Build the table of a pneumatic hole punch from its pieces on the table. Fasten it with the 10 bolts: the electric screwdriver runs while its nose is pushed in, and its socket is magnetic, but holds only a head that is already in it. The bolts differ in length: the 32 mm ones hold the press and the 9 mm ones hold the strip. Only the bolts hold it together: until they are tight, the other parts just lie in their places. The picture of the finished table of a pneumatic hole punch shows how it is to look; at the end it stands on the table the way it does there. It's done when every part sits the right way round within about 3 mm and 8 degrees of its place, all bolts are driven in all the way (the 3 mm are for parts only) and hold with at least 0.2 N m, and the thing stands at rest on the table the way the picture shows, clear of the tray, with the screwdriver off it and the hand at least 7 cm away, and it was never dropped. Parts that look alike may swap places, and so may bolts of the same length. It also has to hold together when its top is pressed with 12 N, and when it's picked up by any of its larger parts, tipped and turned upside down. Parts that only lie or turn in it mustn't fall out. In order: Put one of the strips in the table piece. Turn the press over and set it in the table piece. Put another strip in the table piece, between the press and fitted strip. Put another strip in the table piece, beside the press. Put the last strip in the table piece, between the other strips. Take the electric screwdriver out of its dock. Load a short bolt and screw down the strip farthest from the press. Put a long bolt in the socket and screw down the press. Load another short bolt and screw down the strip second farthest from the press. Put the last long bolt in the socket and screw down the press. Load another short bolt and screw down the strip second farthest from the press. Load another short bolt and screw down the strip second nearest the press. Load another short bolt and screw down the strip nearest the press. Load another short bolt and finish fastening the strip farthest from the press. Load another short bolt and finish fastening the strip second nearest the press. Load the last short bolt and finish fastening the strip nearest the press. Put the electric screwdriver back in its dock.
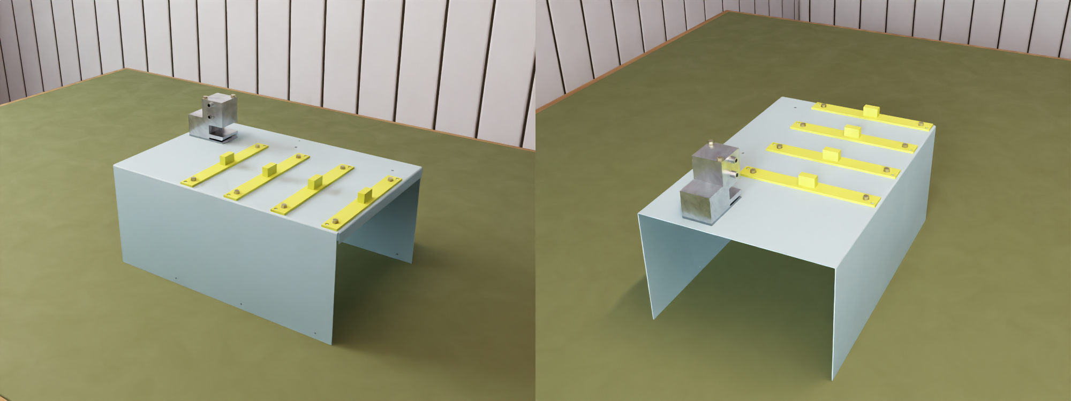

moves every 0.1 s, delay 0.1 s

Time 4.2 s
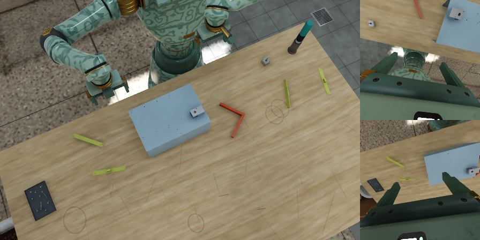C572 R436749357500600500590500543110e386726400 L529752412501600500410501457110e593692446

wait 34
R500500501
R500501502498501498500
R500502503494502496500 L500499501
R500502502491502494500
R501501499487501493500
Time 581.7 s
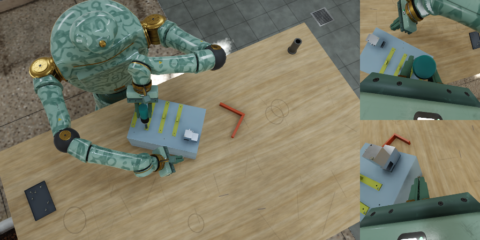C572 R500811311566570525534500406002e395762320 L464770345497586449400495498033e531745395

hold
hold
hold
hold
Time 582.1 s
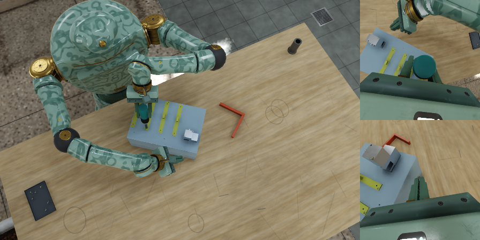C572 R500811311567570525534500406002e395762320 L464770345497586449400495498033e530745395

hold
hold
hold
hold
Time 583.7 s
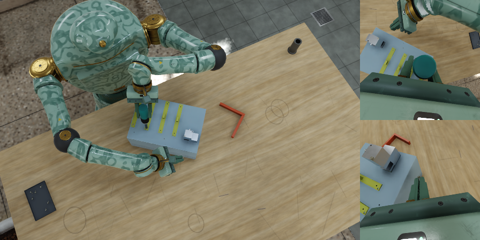C572 R500811311567570525534500406002e395762320 L464770345497586450400495498033e530745395

hold
hold
hold
hold
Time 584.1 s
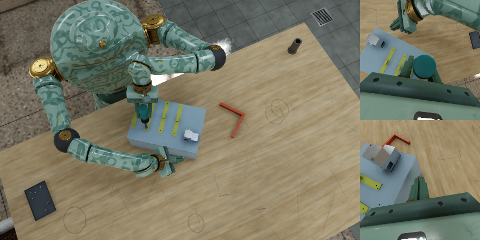C572 R500811311567570525534500406002e395762320 L464770345497586450400495498033e530745395

hold
hold
hold
hold
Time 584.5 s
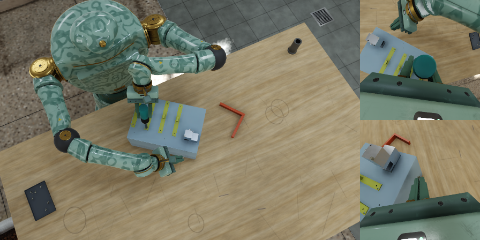C572 R500811311566570525534500406002e395762320 L464770345497586450400495497033e530745395

hold
hold
hold
hold
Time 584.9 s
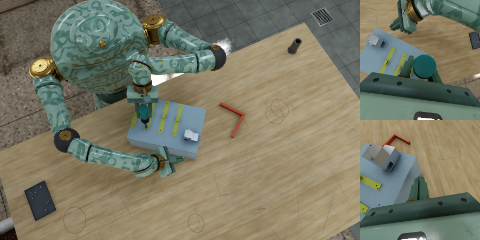C572 R500811311566570525534500406002e395762320 L464770345497586450400495497033e531745395

hold
hold
hold
hold
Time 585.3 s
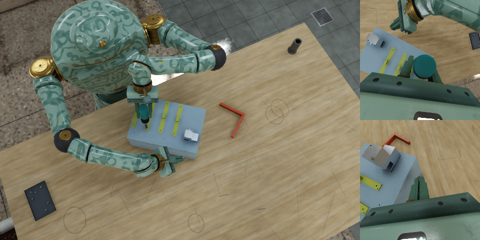C572 R500811311566570525534500406002e395762320 L464770345497586450400495498034e531745395

R500500502
R501500503
R501500504
R502501506
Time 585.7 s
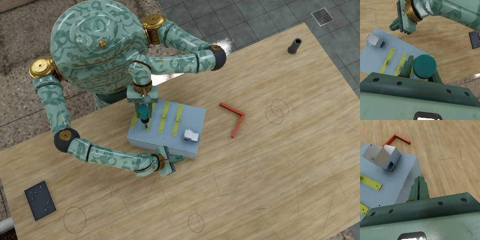C572 R500811312566570525534500406002e395762320 L464770345497586450400495498034e531745395

R501502507
R501502507
R502501506
R502500505
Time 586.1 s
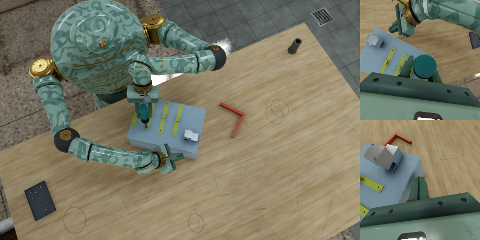C572 R501812315566570525534500406002e395762320 L464770345497586450400495498034e531746395

R501500504
hold
hold
hold
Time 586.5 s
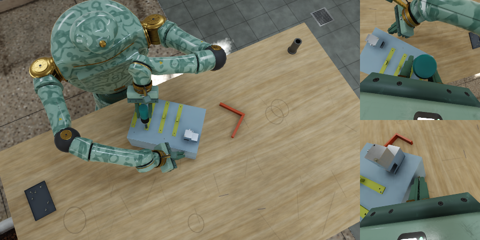C572 R501812316566570525534500406002e395762320 L464770345496586450400495498034e531746395

hold
hold
hold
hold
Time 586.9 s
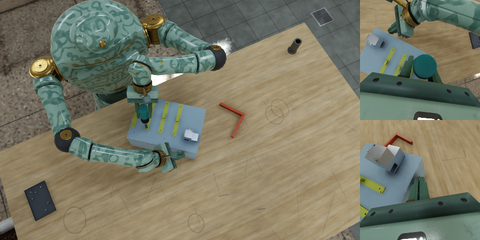C572 R501812316566570525534500406002e395762320 L464770345497586450400495498033e531746395

hold
hold
hold
hold
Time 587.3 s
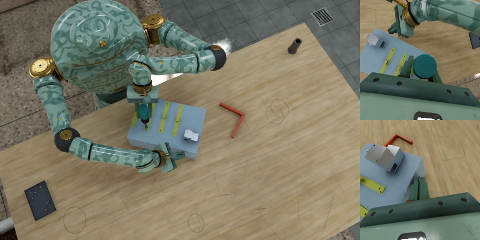C572 R501812316566570525534500406002e395762320 L464770345497586450400495498033e531746395

hold
hold
hold
hold
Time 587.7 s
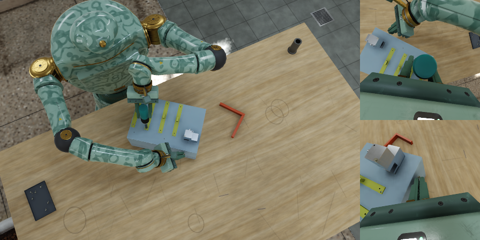C572 R501812316566570525534500406002e395762320 L464770345497586450400495498033e531746395

hold
hold
hold
L500501501
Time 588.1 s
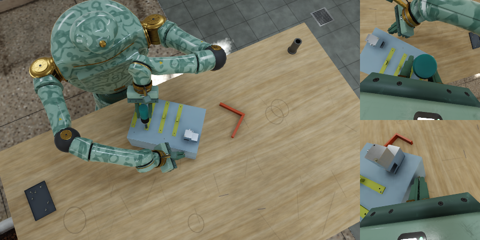C572 R501812316566570525534500406002e395762320 L464770345497586449400495498033e531746395

L500500502
hold
L501501501
L500500501
